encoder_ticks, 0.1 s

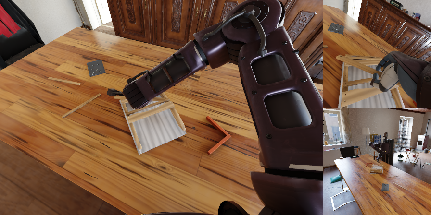R joints 108 8 -123 112 50 -71 141, 497 56 154, 15 21 -97, 95 -30 8, 4, tips 14 27 90, 15 48 92, 5 37 53, -8 36 47, -18 36 43. Torso joints 630. Base. Head -4 53. Camera 125 -6 582, 60 -4 -80, -7 -100 0
3275,2139,643,3320,2618,1244,3651,4,14,27,90,15,48,92,5,37,53,-8,36,47,-18,36,43,630,0,0,2048,2002,2652

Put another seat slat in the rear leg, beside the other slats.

3248,2185,635,3314,2531,1313,3572,0,14,32,88,16,42,88,5,37,53,-9,36,47,-18,35,43,631,0,0,2048,2002,2652
